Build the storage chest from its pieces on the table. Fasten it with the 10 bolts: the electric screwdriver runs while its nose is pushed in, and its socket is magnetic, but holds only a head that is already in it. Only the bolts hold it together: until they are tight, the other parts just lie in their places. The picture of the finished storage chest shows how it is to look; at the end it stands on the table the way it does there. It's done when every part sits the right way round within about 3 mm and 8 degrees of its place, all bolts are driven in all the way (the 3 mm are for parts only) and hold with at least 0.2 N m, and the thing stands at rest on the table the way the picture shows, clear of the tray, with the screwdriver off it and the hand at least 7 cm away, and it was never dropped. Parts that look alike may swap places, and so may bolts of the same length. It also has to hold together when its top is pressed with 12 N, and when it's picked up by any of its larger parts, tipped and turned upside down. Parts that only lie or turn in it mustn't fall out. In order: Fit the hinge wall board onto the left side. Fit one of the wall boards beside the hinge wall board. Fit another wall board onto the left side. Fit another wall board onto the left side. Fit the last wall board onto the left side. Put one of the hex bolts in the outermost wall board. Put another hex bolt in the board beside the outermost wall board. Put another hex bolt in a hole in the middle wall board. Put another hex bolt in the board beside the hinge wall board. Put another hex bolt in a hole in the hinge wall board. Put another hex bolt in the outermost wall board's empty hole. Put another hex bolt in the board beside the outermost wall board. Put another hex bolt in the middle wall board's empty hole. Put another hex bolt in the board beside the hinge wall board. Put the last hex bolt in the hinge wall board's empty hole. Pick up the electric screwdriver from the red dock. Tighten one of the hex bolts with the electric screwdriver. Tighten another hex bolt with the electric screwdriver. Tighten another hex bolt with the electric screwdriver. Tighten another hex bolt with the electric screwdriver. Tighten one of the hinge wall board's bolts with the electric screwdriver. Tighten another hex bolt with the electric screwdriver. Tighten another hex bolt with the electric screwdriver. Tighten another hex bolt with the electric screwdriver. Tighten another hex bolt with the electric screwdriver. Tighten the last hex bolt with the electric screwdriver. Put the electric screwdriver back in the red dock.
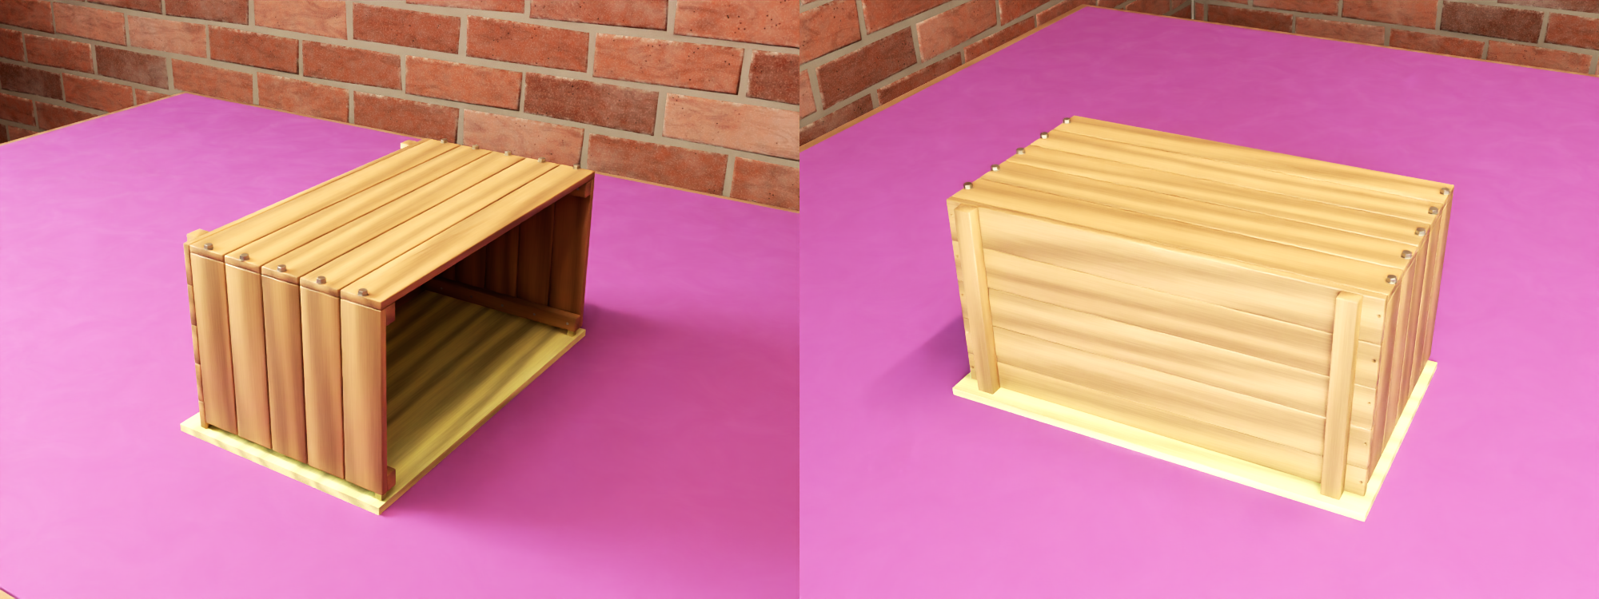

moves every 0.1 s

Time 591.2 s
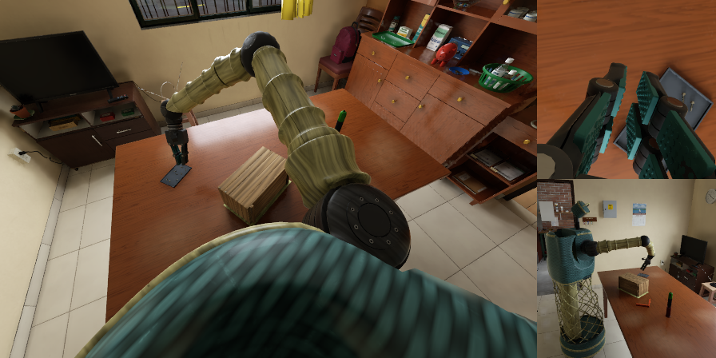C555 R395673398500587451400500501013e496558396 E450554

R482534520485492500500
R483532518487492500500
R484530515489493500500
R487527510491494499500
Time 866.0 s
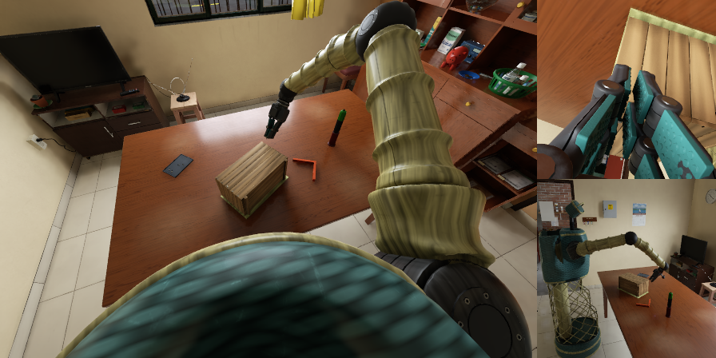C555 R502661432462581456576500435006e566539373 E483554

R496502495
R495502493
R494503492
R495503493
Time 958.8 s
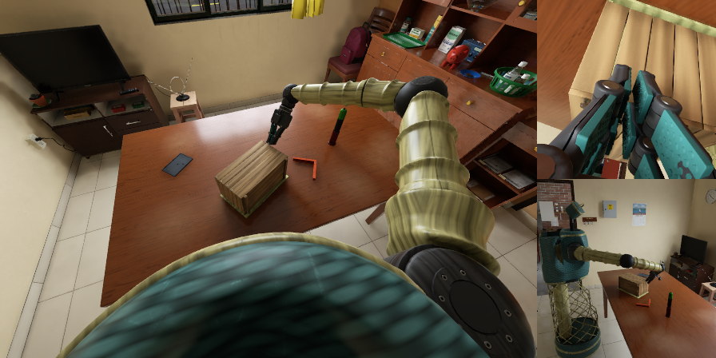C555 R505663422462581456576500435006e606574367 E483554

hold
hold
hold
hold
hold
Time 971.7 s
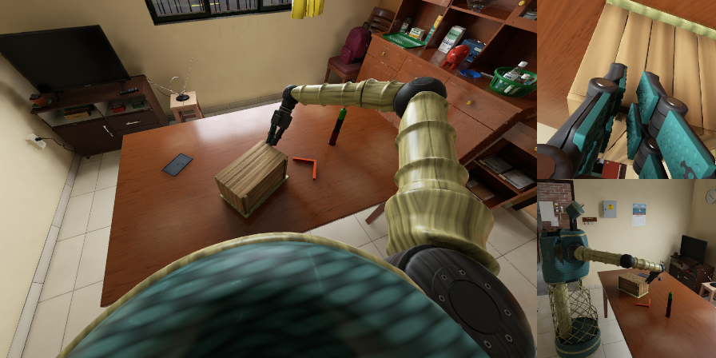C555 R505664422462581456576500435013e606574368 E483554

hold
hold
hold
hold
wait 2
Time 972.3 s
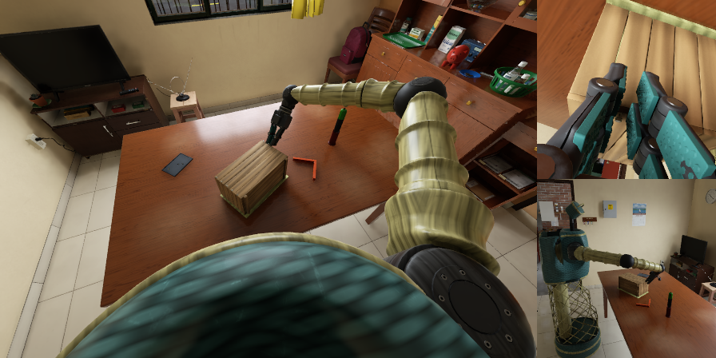C555 R505664422462581456576500435013e606574368 E483554

hold
hold
hold
hold
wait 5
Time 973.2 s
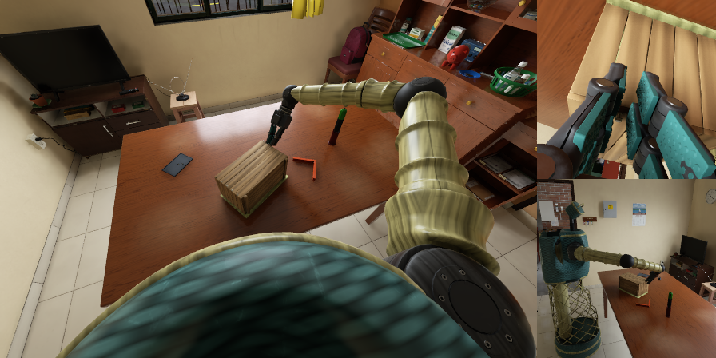C555 R505664422462581456576500435013e606574368 E483554

hold
hold
hold
hold
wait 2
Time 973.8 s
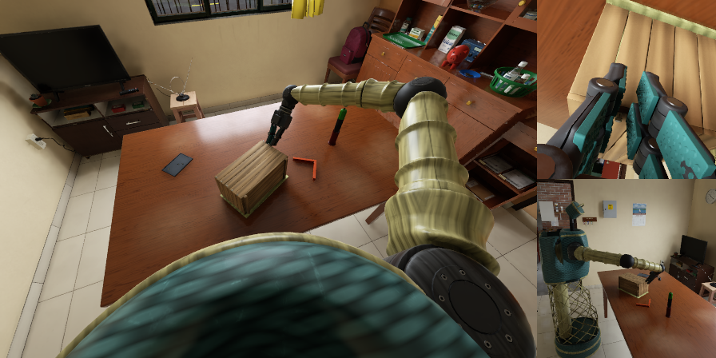C555 R505664422462581456576500435013e606574368 E483554

hold
hold
hold
hold
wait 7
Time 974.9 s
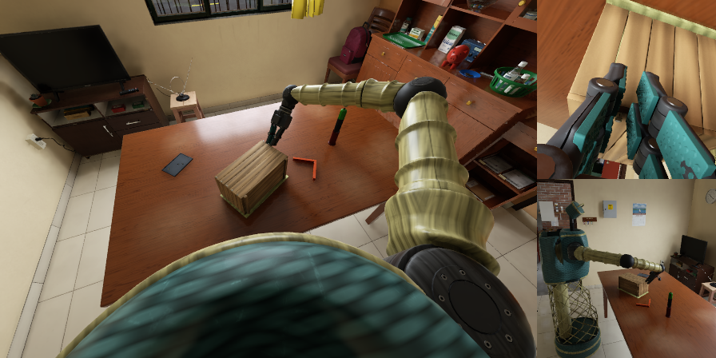C555 R505664422462581456576500435013e606574368 E483554

hold
hold
R499497500
R498493500501499499500e500499500
R493484501502498498500
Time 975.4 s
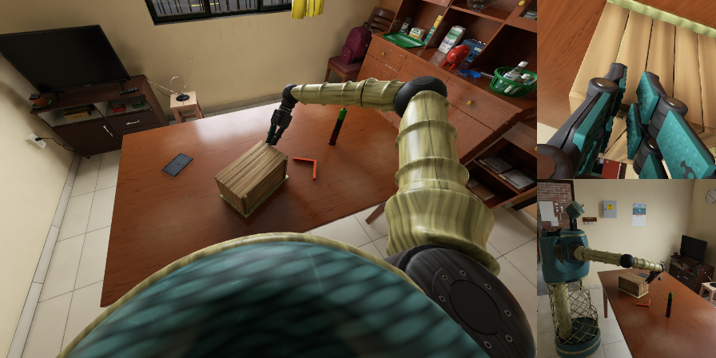C555 R505662422462581456576500436013e606574367 E483554

R488475502504497497500
R479469502506496496500
R470472499507495494500e479479508
R460475498508494493500
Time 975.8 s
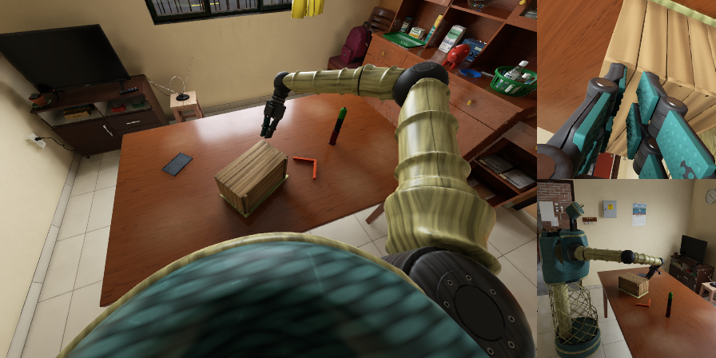C555 R496651423470587460580501440013e600566370 E483554

R455479499509493493500
R450483498509493494500e457480511
R447485499510493494500
R447489498510493494500e451484508
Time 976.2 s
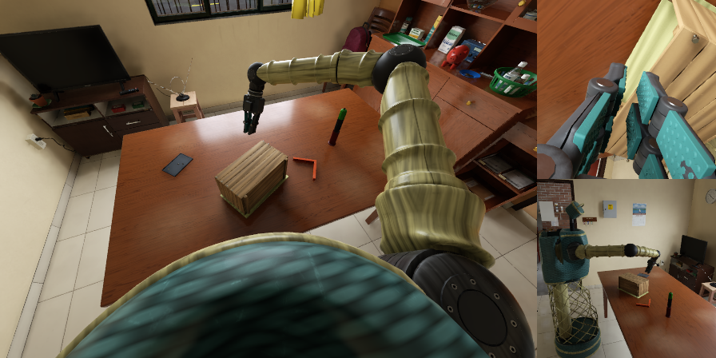C555 R476644422482594470586500449013e582557374 E484554

R447491497511493494500
R449495496511493494500e451487505
R449493497511493495500
R450496496510493496500e451489500
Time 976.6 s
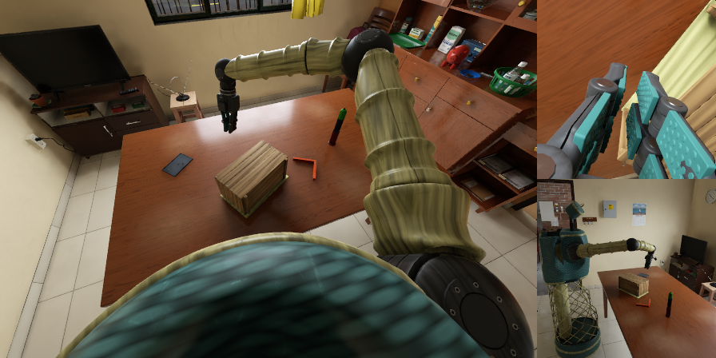C555 R453641421493598484591500458013e560551376 E483554

R450497496511493496500
R449497497512493496500e449491496
R449497497512493496500
R448500495511493496500e448496493
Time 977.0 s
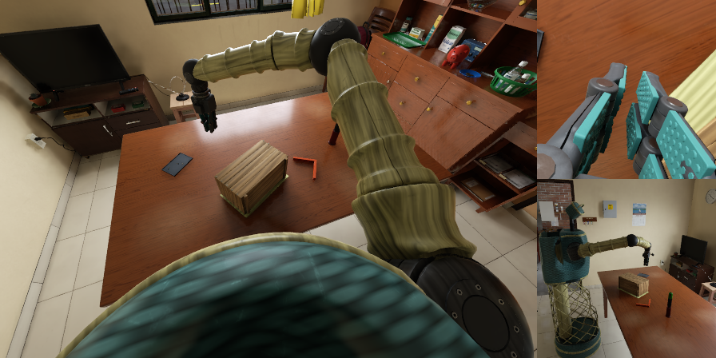C555 R434639420499600497594500467013e538546374 E483554

R447500495512493497500
R447502494512493497500e448498488
R448503493512493497500
R448507494512493498500e449505484
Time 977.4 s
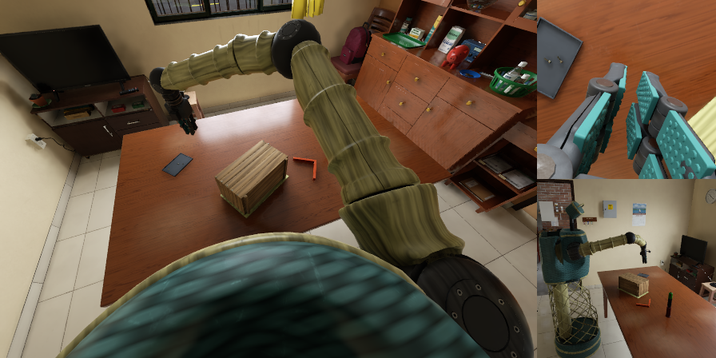C555 R412640417504599514597500477013e514546369 E483554

R448512495512493498500
R451518493512493498500e452512483
R454520491513492499500
R458525491513492500500
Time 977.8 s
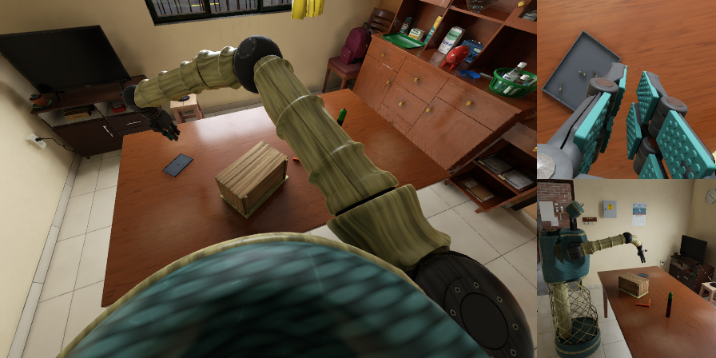C555 R388648414504594534599499489013e493551361 E484554

R462531493513492500500e462522481
R467537495513492500500
R473543495513493500500e470527484
R476545496513493501500
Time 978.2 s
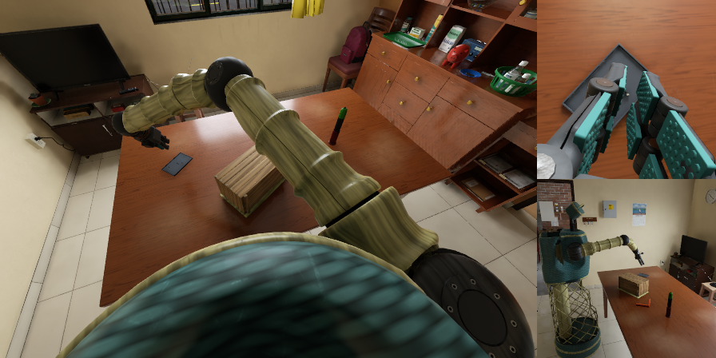C555 R373661411500586551600500500013e478560353 E483554

R478547496513492501500e477536486
R482547497512492501500e485544491
R486544498511494501500e494547495
R491537499509495501500e496540496
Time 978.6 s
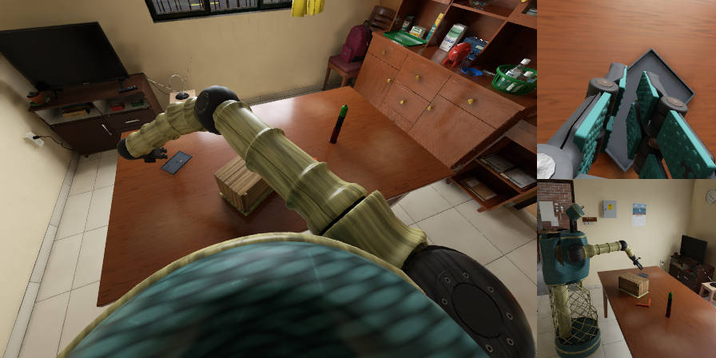C555 R364675410493576564599500511013e470572348 E484554

R494529498507496501500e498532496
R497521499505497501500e501524497
R499516499e503519498
R501509500501499501500e503512497
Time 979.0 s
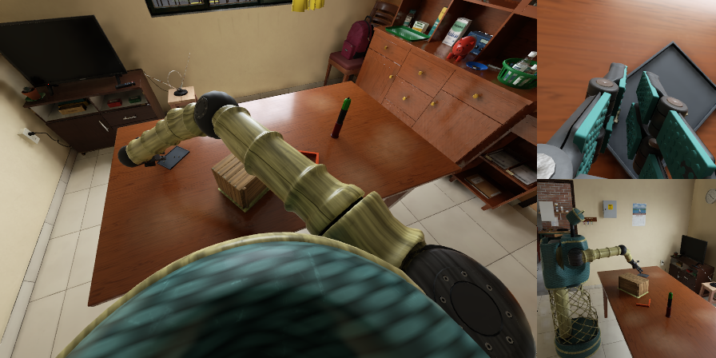C555 R362676409490571569599500515013e470573348 E484554

R501505500e502507496
Re501505495
R500500500500500500500e500503495
Re500503496
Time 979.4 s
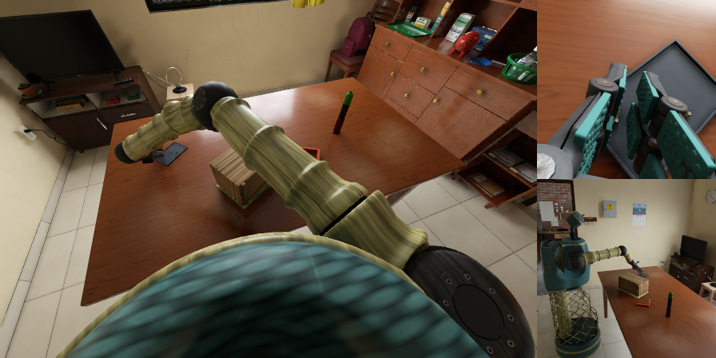C555 R362671409489571570599500515013e470568348 E484554

Re500504496
Re501503496
Re501503496
Re501503496
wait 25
R500500500500501500500
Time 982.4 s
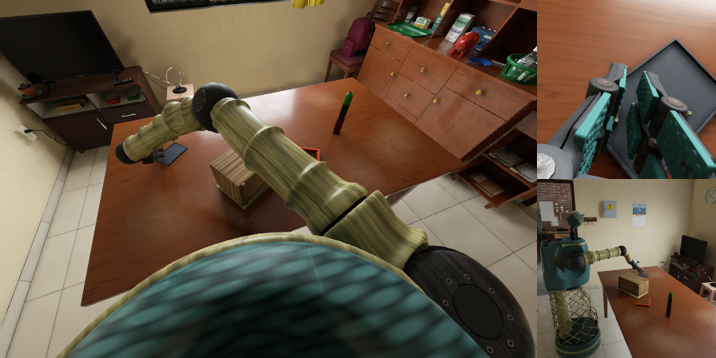C555 R362671409489571570599500515013e470569348 E483554

R499501501500504500500e498509499
R499503501500506500500e498515498
R501505501500507500500e497517498
R501507500500506500500
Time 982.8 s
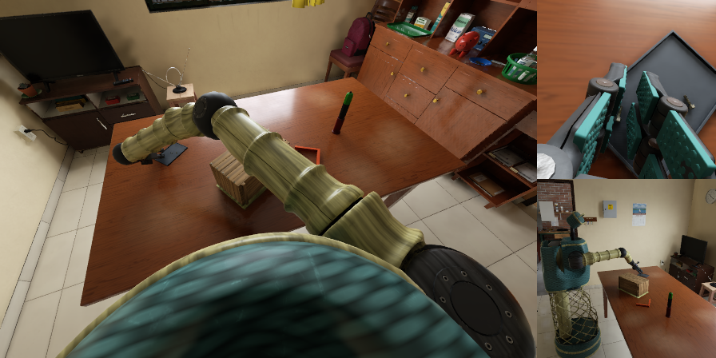C555 R362672409495571570600500507013e469573347 E483554

R500502501e500511500
R500503499e503512502
R501503500e504511503
R500501501
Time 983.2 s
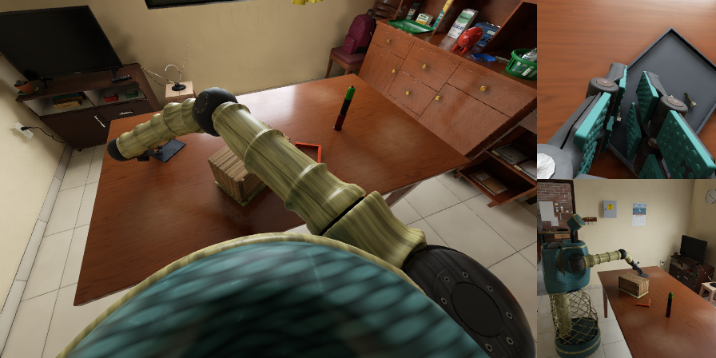C555 R362666409496571570600500505013e469571348 E483554

hold
hold
hold
R500501500
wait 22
